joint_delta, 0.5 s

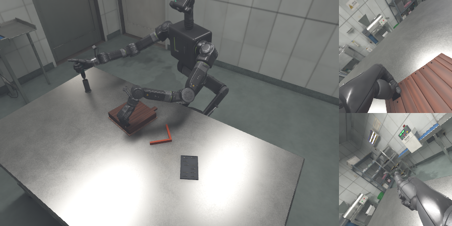R joints 58 31 -38 71 -6 -34 141, 785 -283 225, 86 50 -12, 50 -87 -4, 0, tips 54 100 78, 23 46 56, 5 35 62, -11 33 59, -29 44 69. L joints 60 19 -36 70 22 -76 33, 682 204 60, 2 -1 -100, -99 -14 -1, 0, tips 12 -55 117, 20 -33 117, 7 -45 63, -11 -43 56, -22 -42 51. Torso joints 230. Base. Camera 1043 1159 1059, -43 -59 -68, -81 59 1

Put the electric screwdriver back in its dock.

R496497501496495503500500t500500500i500501500m500502497r500502498l500500498 L500500500500500500500501t506489494i502508494m500500500r500500500l500500501 B500500500
